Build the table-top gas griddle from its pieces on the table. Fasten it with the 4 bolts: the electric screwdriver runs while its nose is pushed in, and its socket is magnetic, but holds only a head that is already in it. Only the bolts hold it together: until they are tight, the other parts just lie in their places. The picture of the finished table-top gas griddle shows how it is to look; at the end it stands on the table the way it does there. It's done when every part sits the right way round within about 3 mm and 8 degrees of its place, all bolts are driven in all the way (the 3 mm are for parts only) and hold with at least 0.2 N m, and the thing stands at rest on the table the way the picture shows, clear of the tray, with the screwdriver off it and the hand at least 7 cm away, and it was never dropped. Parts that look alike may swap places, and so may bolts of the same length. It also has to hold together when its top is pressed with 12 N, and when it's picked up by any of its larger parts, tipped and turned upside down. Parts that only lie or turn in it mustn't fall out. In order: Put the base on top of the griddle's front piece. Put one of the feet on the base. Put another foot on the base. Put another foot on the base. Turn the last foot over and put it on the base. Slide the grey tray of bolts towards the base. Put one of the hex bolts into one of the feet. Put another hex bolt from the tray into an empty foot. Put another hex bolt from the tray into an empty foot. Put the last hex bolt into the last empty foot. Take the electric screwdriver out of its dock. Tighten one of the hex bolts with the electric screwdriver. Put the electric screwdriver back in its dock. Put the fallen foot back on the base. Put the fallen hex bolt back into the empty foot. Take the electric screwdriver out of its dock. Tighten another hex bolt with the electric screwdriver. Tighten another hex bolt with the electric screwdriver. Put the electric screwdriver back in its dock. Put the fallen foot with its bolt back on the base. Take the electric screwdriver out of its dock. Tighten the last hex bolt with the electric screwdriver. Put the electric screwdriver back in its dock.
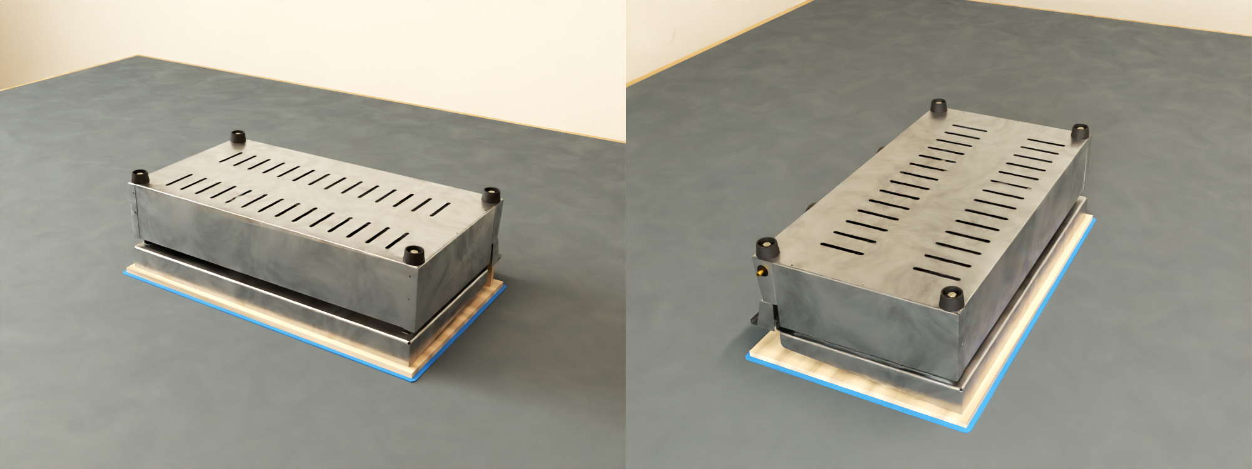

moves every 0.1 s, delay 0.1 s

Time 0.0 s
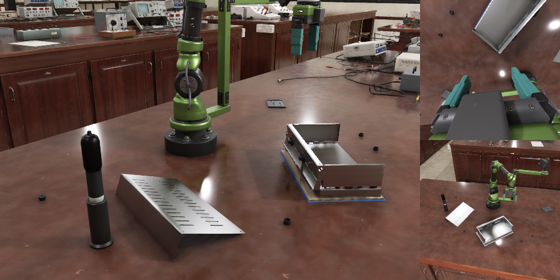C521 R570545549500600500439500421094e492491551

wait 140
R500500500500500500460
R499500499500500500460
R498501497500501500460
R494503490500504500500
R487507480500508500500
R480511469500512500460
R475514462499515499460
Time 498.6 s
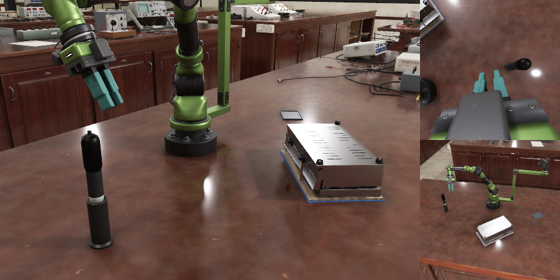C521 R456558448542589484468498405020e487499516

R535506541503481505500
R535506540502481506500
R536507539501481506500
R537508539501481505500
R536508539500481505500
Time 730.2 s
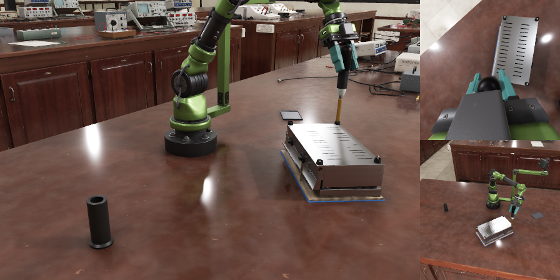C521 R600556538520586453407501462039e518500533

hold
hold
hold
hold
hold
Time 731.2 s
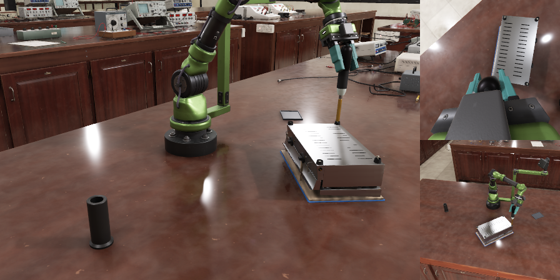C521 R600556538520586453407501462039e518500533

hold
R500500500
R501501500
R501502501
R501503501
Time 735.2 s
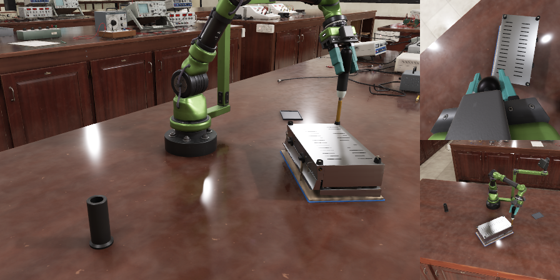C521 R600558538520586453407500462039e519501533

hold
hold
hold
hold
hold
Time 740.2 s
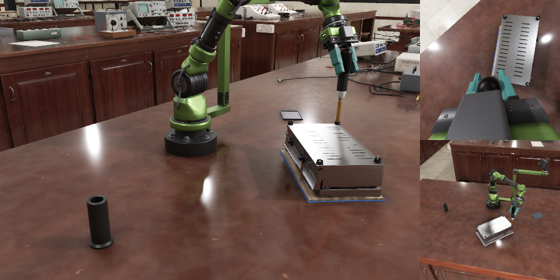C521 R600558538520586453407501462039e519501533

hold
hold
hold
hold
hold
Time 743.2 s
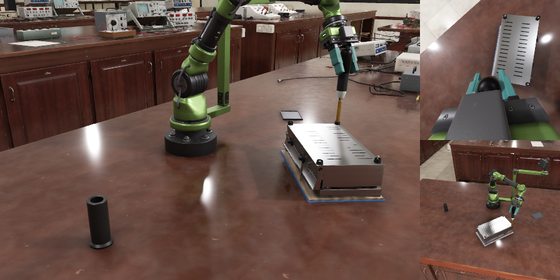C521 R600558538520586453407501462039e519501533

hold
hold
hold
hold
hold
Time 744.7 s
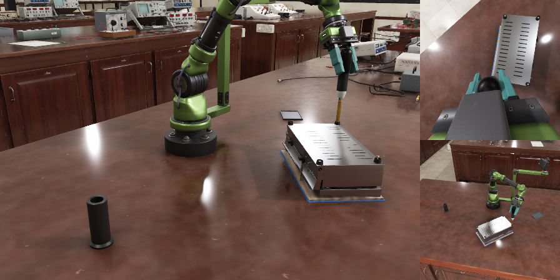C521 R600558538520586453407501462039e519501533

hold
hold
hold
hold
R500502500
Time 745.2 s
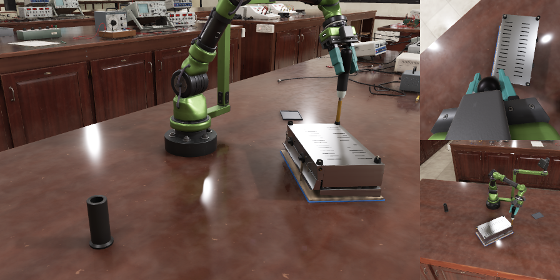C521 R600558538520586453407501462039e519501533

R500498500e500501496
R500492499
R501486495
R503480488500502500500
R506484475500506500500
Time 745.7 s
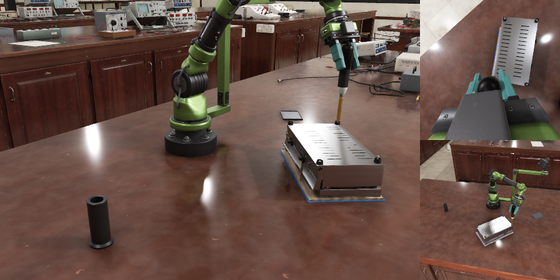C521 R601553536519586453407501463039e518501532

R509490463500509500500
R510495454500511500500
R509498449499512500500
R507499447499512500500
R505499447499511499500
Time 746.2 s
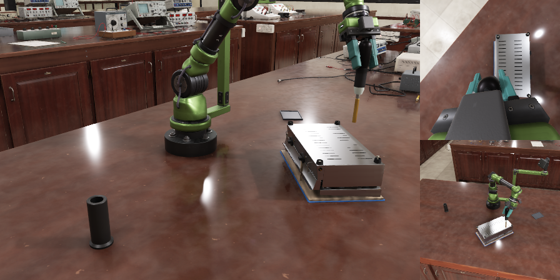C521 R605551512509586450402500482039e523505528

R502498447500511499500e510513484
R500498447500511500500
R498499448500511500500
R496499449499511500500
R494499450499510500500
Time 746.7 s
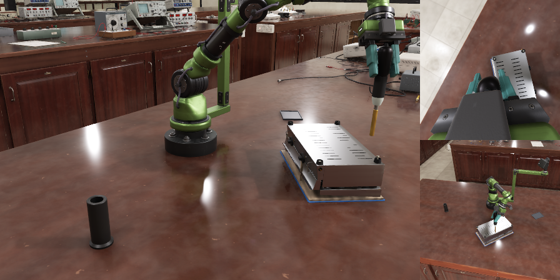C521 R605550483499586449400501503039e529512521

R495500455499509500500
R499502465500506500500
R503503477500504500500
R503502488
R502500496
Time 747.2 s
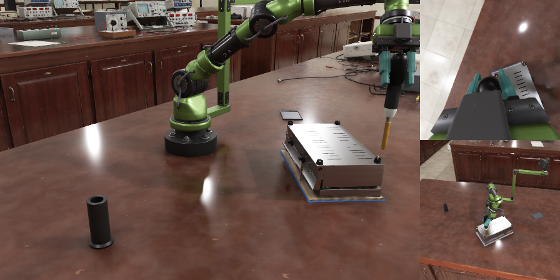C521 R605552467493586450401500514039e536521518

hold
hold
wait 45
R497500502
R493500505
R489501507
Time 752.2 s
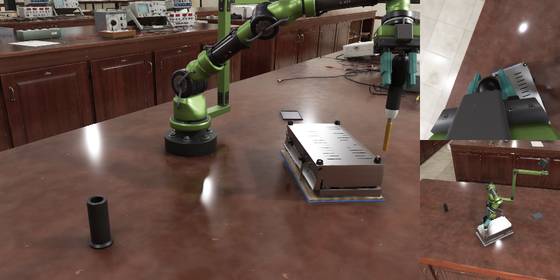C521 R604552467494586449401500513039e534519517

R488504507
R489507506e483490494
R493509504
R497508502
R500506502
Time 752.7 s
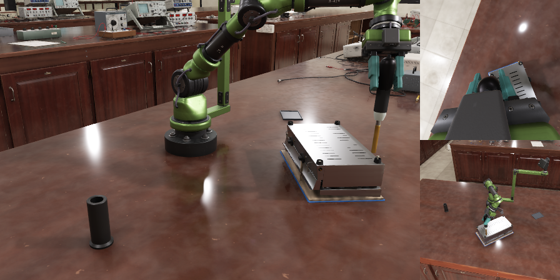C521 R599555470494586449401501513039e527514515

R500504500
R500504500
R500503499
R500502499
R500501499
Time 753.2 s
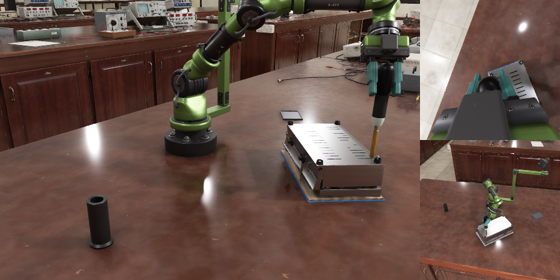C521 R599558470494586450401500513039e527515514

hold
hold
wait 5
R501499500
hold
R501499499
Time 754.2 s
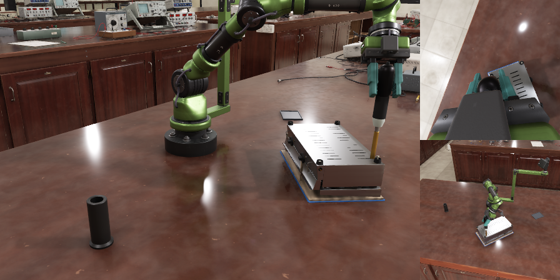C521 R600558470494586450401500513039e527515514

hold
R501499499
R501499499
hold
R500499499
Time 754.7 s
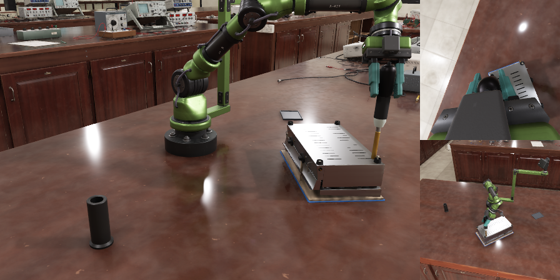C521 R600558469494586449401500513039e528515514

R501499499
R501499498
hold
R500500499
R500500499
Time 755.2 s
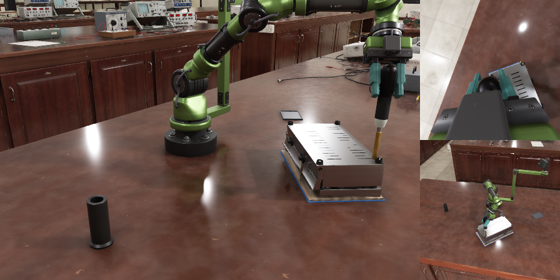C521 R600558468494586449401500513039e528516514

R501499499
R501499499
hold
R501500499
R501499498499500499500
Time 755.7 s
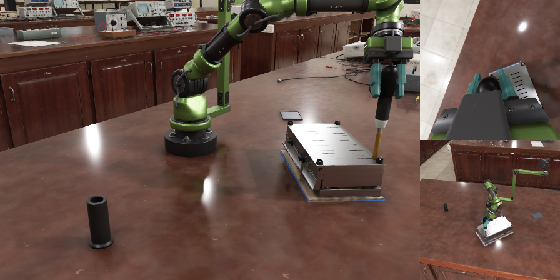C521 R600558468493586450401500513039e529516514

hold
hold
hold
hold
hold
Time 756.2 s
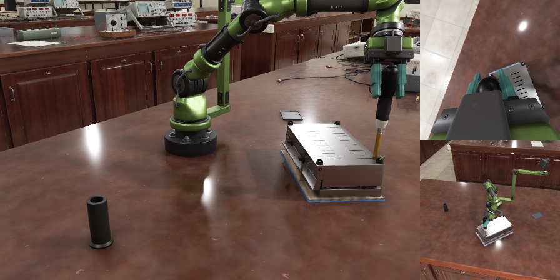C521 R601558468494587450401500513039e529516514

hold
hold
hold
hold
hold
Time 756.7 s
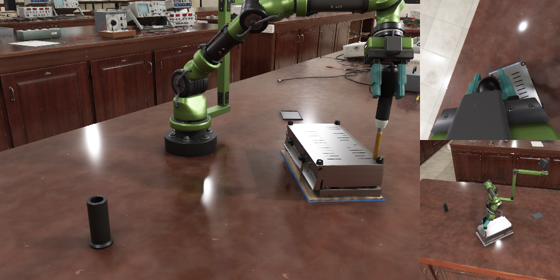C521 R601558468494587450401500513039e529516514

hold
hold
hold
hold
hold
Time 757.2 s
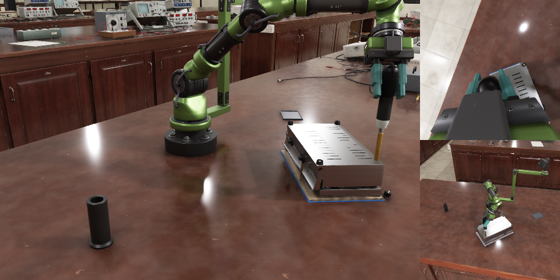C521 R601558467494586449401501513039e529516514

hold
hold
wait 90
R500497500
R500493500
R499488499
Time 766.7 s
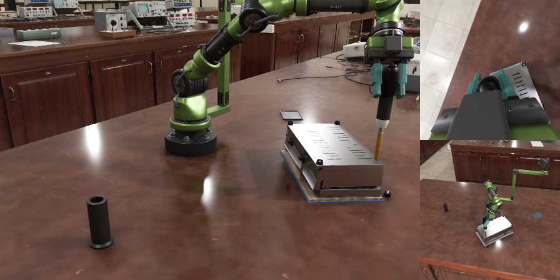C521 R601557467494586449401501513039e529516514

R497483496
R492481491
R483486481500501500500
R473492471500503500500
R466496465500503500500e477494485
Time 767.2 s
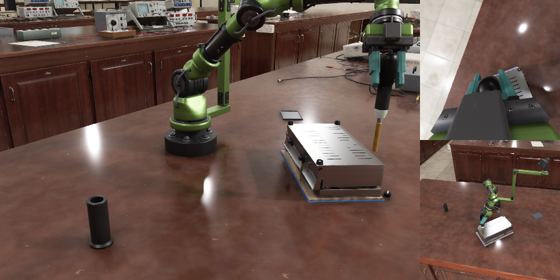C521 R594550460493586449401501515039e525514513

R463499464500503501500
R460500464500503500500
R459501466500503500500
R457500468500503500500
R456500470500503500500e472495492
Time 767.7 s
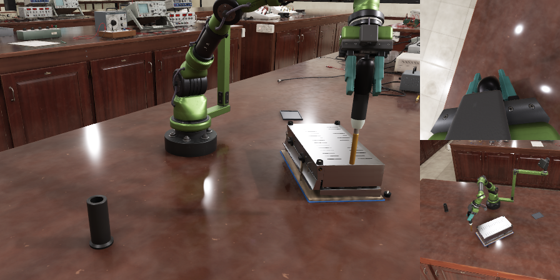C521 R573551441490586450402501520039e511510507

R455500471500504500500
R454500472500504501500
R453501475500503500500
R451502477500503500500
R450501480500503500500e471495500
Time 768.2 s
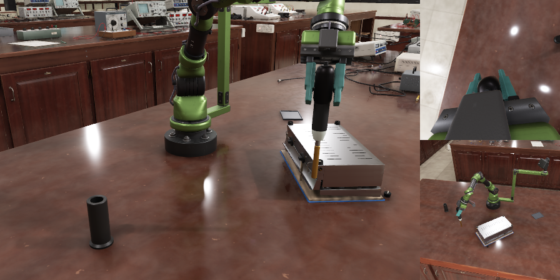C521 R548551426487586451404501526039e496507505

R450501481500503501500
R449500483500503500500e480492509
R449500485500504500500e487489515
R448500488500504500500e491489517
R447500490500503501500e493490516
